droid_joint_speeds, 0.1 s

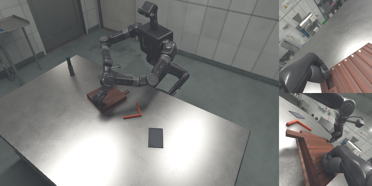R joints 82 24 -88 91 46 -32 35, 572 75 36, 22 28 -93, 60 71 36, 0, tips 34 68 98, 21 43 63, 5 40 64, -10 38 59, -22 37 55. L joints 75 22 -47 61 35 -73 31, 719 218 61, 0 0 -100, -100 -9 0, 0, tips 15 -38 125, 18 -45 123, 7 -45 70, -10 -41 62, -22 -41 56. Torso joints 190. Base. Camera 1042 1153 1059, -43 -59 -68, -81 59 1

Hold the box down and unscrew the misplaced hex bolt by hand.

[-0.01, 0.00, 0.01, 0.01, -0.02, -0.01, 0.01, 1.00, 0.000, 0.000, 0.000, 0.000, 0.000, 0.000, 0.000, 0.000, 0.000, 0.000, 0.000, 0.000, 0.000, 0.000, 0.000, 0.00, 0.00, 0.00, 0.01, 0.00, 0.00, 0.00, 0.99, -0.012, 0.052, 0.011, -0.014, -0.049, 0.019, 0.000, 0.000, 0.000, 0.000, 0.000, 0.000, 0.000, 0.000, 0.000, 0.000, 0.000, 0.000, 0.00]
